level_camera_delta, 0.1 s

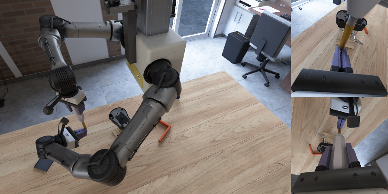R -279 582 467, 0 100 1, -93 0 37, 34. L -290 758 456, 64 40 65, 71 0 -70, 2. Base. Camera 1701, 1 73 68, 100 -2 0

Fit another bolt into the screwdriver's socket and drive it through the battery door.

R500499500500500500466 L501499500500497500501 B500500500
